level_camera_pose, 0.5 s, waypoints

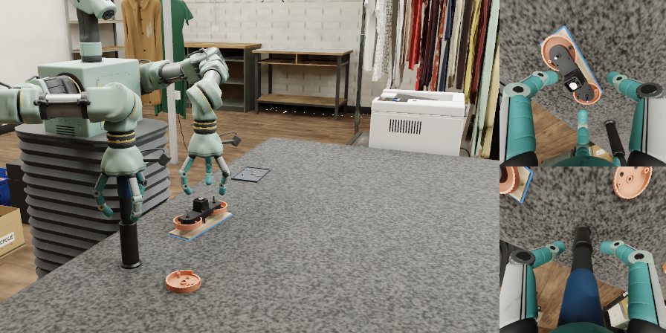R -275 420 1030, 0 100 0, -40 0 -92, 61, tips 0 -39 147, 33 19 146, -33 19 146. L -115 440 1243, 0 100 0, 85 0 -53, 83, tips 0 49 147, 43 -25 147, -43 -25 147. Base. Camera 555, 0 30 96, 100 0 0
R431605507500600500460500408061t500500500i500500500m500500500 L471610561500600500585500447083t500500500i500500500m500500500 B500500500

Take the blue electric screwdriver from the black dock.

R431607507500600500460500408048t500509500i494497500m506496501
